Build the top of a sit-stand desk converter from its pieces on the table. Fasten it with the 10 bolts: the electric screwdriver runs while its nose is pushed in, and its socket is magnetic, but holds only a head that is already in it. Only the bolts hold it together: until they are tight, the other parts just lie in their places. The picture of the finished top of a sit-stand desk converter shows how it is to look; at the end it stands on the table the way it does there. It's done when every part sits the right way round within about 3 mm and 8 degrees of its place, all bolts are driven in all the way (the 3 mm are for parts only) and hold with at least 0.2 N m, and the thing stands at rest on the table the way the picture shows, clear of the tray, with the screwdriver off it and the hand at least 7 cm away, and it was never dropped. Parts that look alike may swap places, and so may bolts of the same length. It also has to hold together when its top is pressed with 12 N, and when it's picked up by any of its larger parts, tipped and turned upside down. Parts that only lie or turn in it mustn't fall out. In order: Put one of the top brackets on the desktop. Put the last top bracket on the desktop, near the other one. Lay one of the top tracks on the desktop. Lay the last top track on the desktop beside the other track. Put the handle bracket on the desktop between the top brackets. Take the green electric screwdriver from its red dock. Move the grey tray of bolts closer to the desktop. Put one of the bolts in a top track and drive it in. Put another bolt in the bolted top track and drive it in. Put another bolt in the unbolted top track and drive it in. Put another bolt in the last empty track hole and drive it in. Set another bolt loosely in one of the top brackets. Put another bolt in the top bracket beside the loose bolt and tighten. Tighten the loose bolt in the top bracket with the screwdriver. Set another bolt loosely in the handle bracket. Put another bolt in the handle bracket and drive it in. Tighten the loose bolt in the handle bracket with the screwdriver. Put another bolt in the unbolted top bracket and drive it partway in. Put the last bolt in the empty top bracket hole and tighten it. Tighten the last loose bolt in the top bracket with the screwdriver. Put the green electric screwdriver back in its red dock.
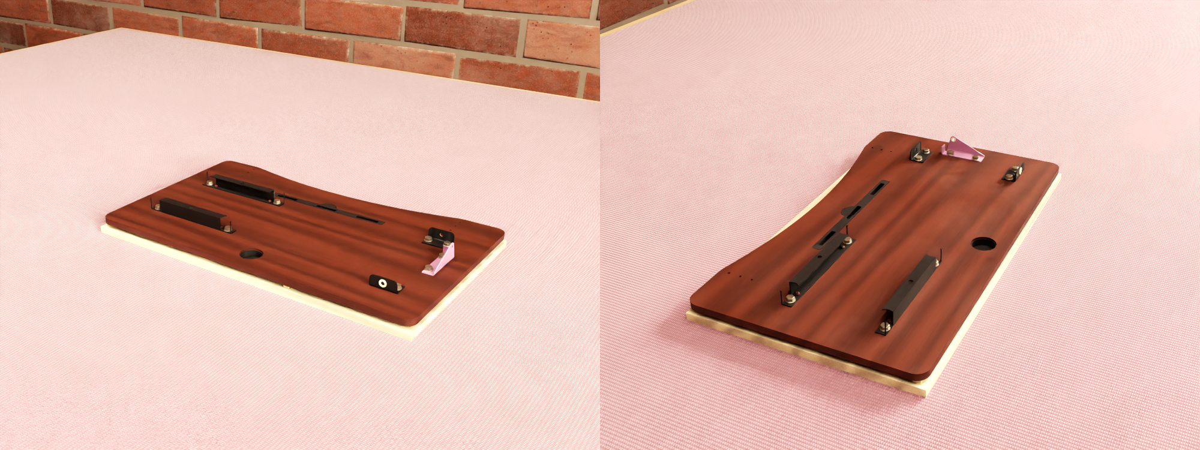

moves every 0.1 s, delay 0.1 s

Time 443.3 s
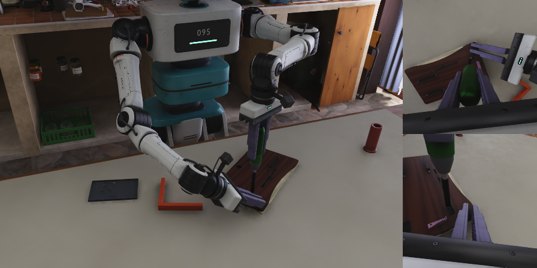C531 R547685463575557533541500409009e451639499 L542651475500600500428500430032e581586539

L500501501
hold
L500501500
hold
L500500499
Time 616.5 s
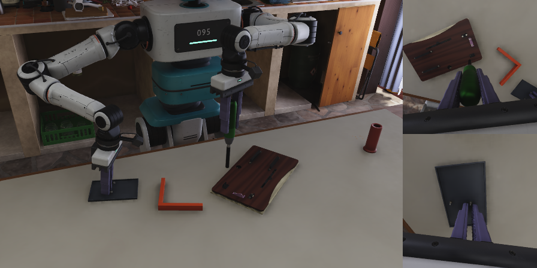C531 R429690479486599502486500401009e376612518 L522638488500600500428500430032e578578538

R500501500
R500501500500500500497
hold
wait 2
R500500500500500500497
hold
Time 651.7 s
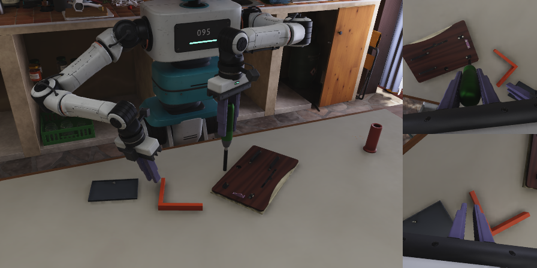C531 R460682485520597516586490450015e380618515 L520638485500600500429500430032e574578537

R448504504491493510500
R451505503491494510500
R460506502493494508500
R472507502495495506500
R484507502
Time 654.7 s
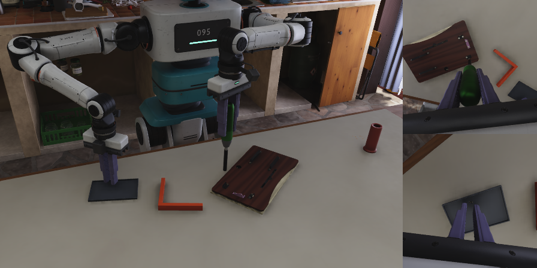C531 R431687488500600500593500463015e370595523 L520638485500600500429500430032e574578537

R500505500
R500504500
R500503500
R500502500
R500502501
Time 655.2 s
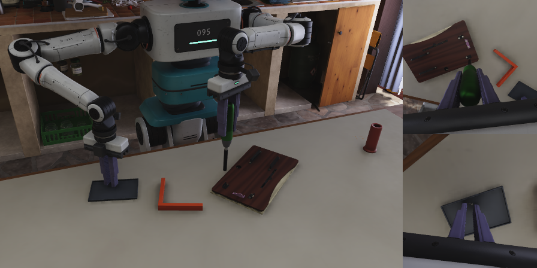C531 R431690488500600500593500463015e370597523 L520638485500600500429500430032e574578537

R500503501
R500502500
hold
R500501500
R500501500500500500497
R500500500500500500496
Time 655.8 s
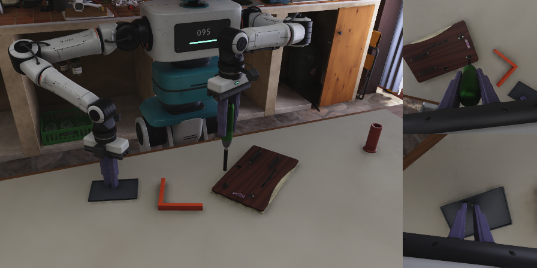C531 R431691488500600500593500463015e370598523 L520638485500600500429500430032e574578537

R500500500500500500508
R500500500500500500497
hold
hold
hold
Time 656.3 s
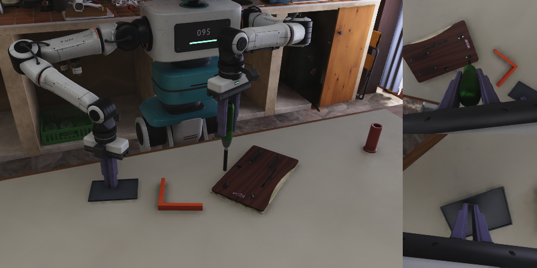C531 R431691488500600500593500463011e370598523 L520638485500600500429500430032e574578537

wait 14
R500499500
R500497500
R500495499
R501495496
R502496493
R503498490
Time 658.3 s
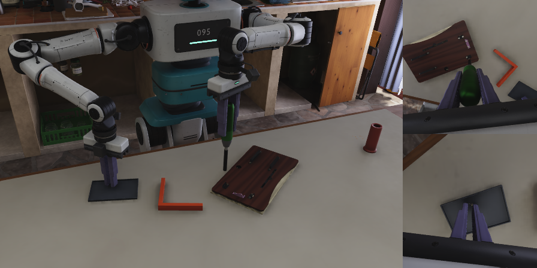C531 R431689486500600500593500463011e370598522 L520638485500600500429500430032e574578537

R503501490
R502503492
R501504495
R500504497
R500503499
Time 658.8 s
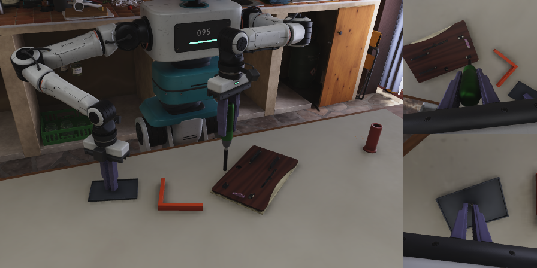C531 R432690482500600500593500463011e372603521 L520638485500600500429500430032e574578537

R500502501
R500501501500500500505
hold
hold
hold
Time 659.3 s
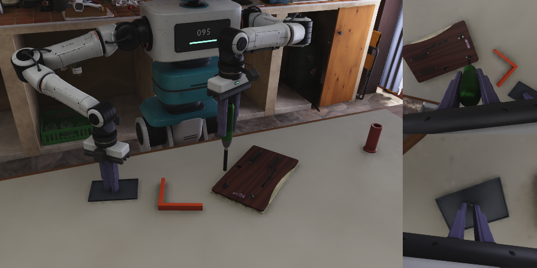C531 R432691482500600500593500463016e372603521 L520638485500600500429500430032e574578537

R500500500
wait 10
R500499500
R500497500
R500493500500502500500
R500490500500505500493
R500490501500512501500
R499491502500520502500
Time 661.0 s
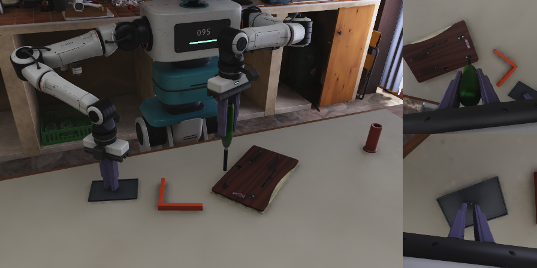C531 R432688482500600500592500460016e371602521 L520638485500600500429500430032e574578537

R498493503500530503500
R498494503500537503500
R498495503500541504500
R498496504499542504500
R498497504498543504500
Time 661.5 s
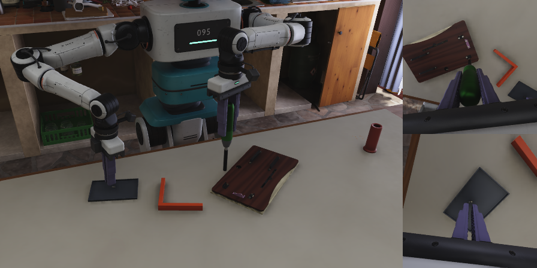C531 R431684484494600502553504415007e372604521 L520638485500600500429500430032e574578537

R498497504498543505500
R498499503498539505500
R498502502498534504500
R499505502498526503500
R499507502498517502500
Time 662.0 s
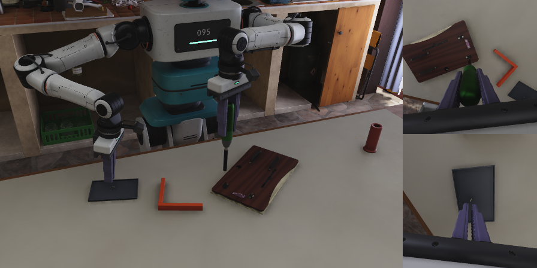C531 R430683486488599505480502402007e374608520 L520638485500600500429500430032e574578537

R500508501499509501500
R500507500
R500504500
hold
hold
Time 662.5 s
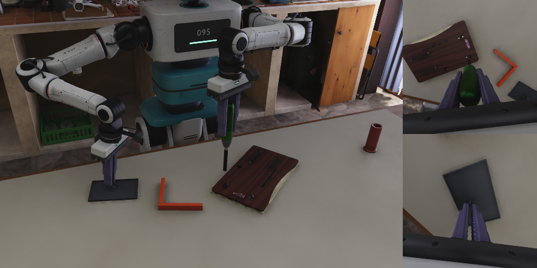C531 R430687486487599505464500407007e374611520 L520638485500600500429500430032e574578537

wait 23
R500501500
hold
R499502501500499500500
R499503501
R500504500500498500500
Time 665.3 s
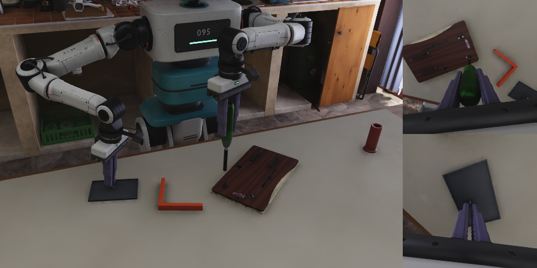C531 R430688486487599505465500406007e374611520 L520638485500600500429500430032e574578537

R500505500
R500505500500499500500
R500504500
R500503500
hold
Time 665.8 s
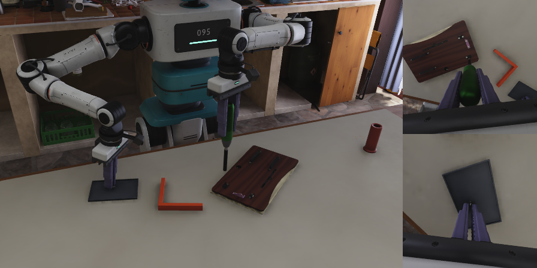C531 R430690486487599505467500406007e375612520 L520638485500600500429500430032e574578537

R500501500
hold
R500501500
R500501500500500500497
hold
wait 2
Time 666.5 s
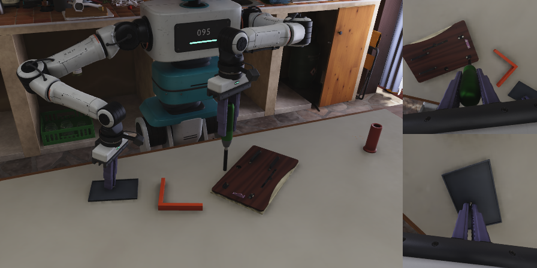C531 R430690486487599505467500406004e375612520 L520638485500600500429500430032e574578537

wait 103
R500500500500500500497
R500499500
R500497500
R500491500
R502485500500500499500
R510483500501498496500
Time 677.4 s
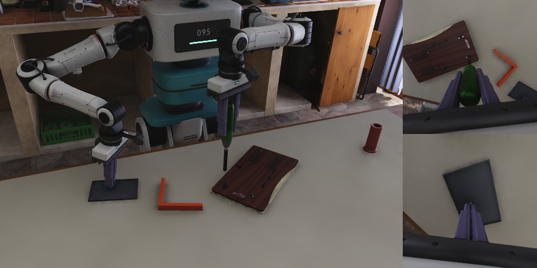C531 R430688486487599505467500406002e374610520 L520638485500600500429500430032e574578537

R520484500502497492500
R532489499502495486500
R544494498502493480500
R552499498502492476500
R557501497502491474500e506520501
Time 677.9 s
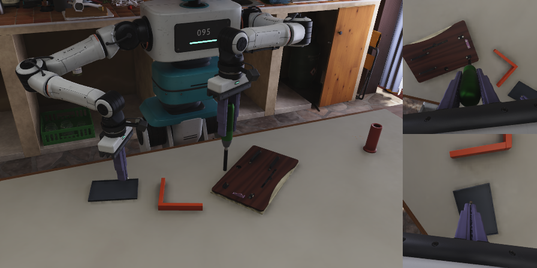C531 R447682485512599507477510403001e375612519 L520638485500600500429500430032e574578537

R559501496501491473500
R559501497500492473500
R558500497498493473500
R557500497497493473500
R557499497497494472500
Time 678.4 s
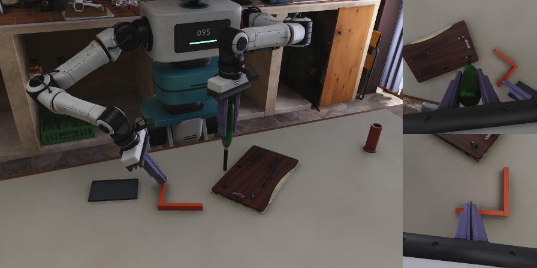C531 R476682483552584513498516401002e381625519 L520638485500600500429500430032e574579537

R557498498496495472500
R554497498495496474500
R549497498495496477500
R542498499496497483500
R535498501498499488500
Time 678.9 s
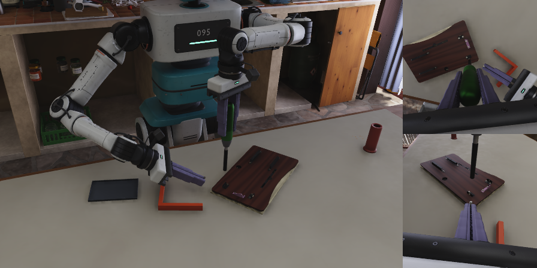C531 R509681481587548515515503401002e398647523 L520638485500600500429500430032e574579537

R526497502499500493500
R518498502499500497500
R511499502
R506500502
R502499501
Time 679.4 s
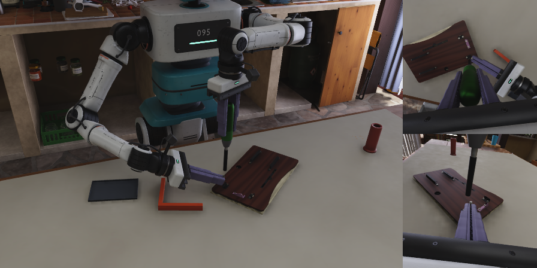C531 R520680482590540515516500401002e404651523 L520638485500600500429500430032e574579537

hold
hold
R500500500
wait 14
L500499499
L500500499
L500501498
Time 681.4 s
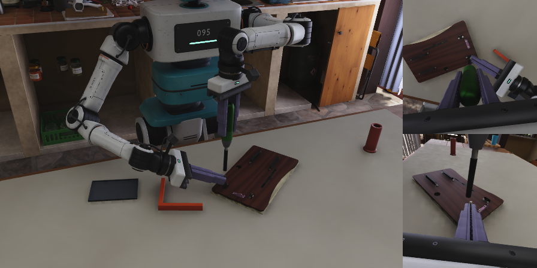C531 R520680482590540515516500401002e404651523 L520638484500600500429500430032e574579537

L501503497
L501503496
L500503497
R500499500 L500503498
L500503499
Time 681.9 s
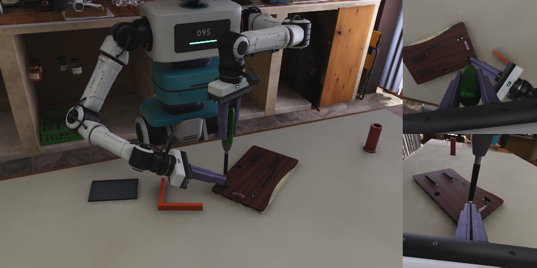C531 R520680482590540515516500401002e404651523 L521640483500600500429500430032e573580536

L500502499
L500501500
L500501500
hold
L500500500
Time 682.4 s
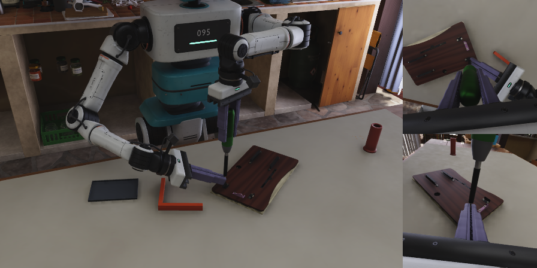C531 R520680482590540515516500401002e404651523 L521641483500600500429500430032e573580536

hold
hold
L500500500
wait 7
L500500500500502500500
L500500500500506500500
L500500501500511500500
L500500500500520500500
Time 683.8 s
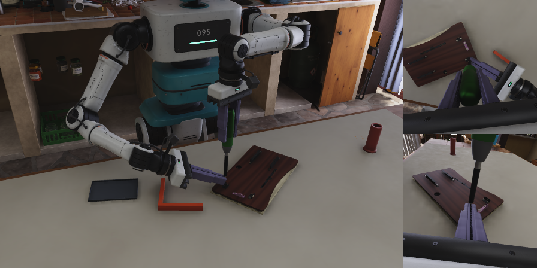C531 R520680482590540515516500401002e404651523 L521642482500600500424500435032e573581536

L500501500500528500500
L500500500500533500500
L500500500500532500500
L500500500500519500500
L500500500500503500500
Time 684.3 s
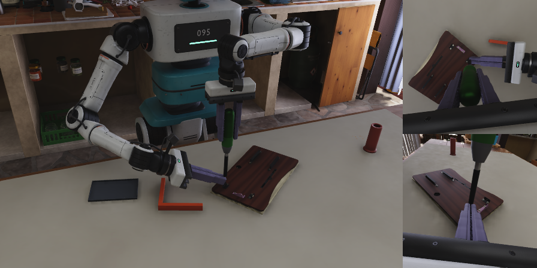C531 R520680482590540515516500401001e404651523 L521642482500600500402500479032e573581536

L500500500500484500500
L500500500500469500500
L500499500499461500500
L500499500499458500500
L500499500500457500500
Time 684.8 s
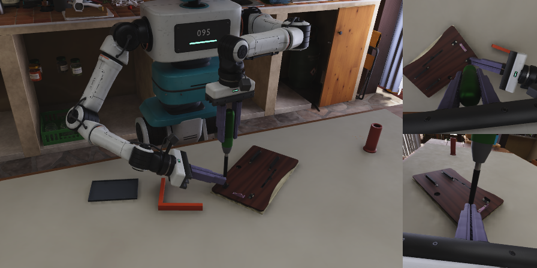C531 R520680482590540515516500401001e404651523 L521642483500600500416500446032e573581536

L500500500500457500500
L499500500500460500500
L500500500500467500500
L500499500500482500500
L500499500500498500500
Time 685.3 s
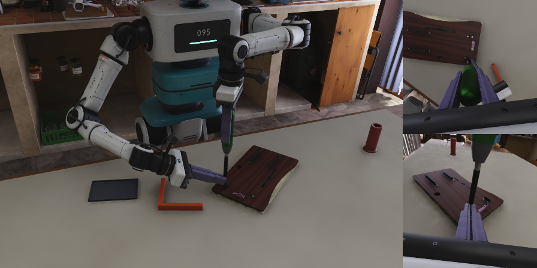C531 R520680482590540515516500401001e404651523 L521642482500600500476500403032e573580536

L500499500500516500500
L499500501500530500500
L499500501500533500500
L500499500500530500500
L500499500500522500500
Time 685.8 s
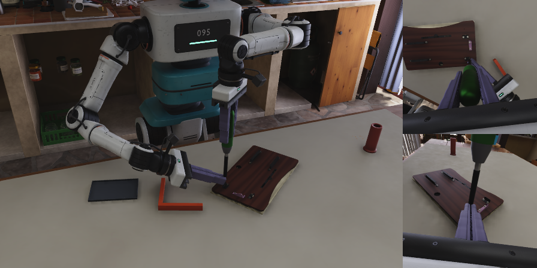C531 R520680482590540515516500401001e404651523 L521642483500600500442500418032e573580536

L500499500500513500500
L500499500500506500500
L500500500500502500500
hold
hold
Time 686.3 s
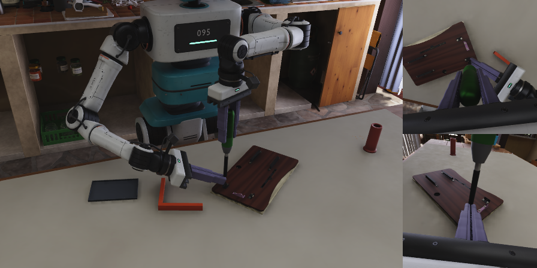C531 R520680482590540515516500401001e404651523 L521642482500600500428500430032e573581536

hold
L500499500
hold
L499498500
L498498500
hold
L498499500
L498499500
hold
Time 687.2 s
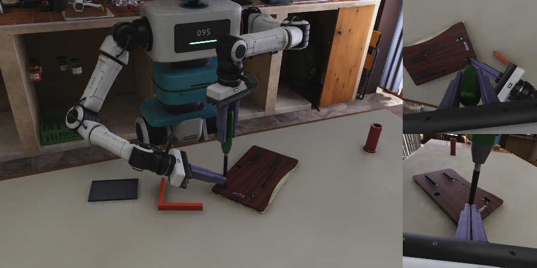C531 R520679482590540515516500401001e404651523 L520642482501600500428501430032e572580536

hold
hold
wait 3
R500500500500500500514
R501501500500500500508
hold
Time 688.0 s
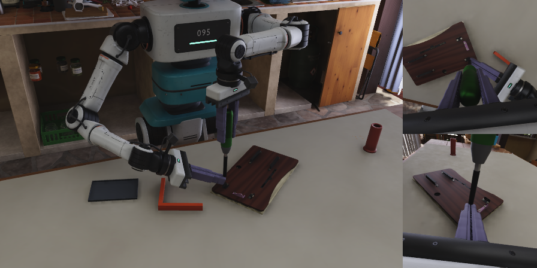C531 R520680482590540515516500401001e404651523 L520642482501600500428501430032e572580536

hold
hold
hold
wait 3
R498500500
R496500500
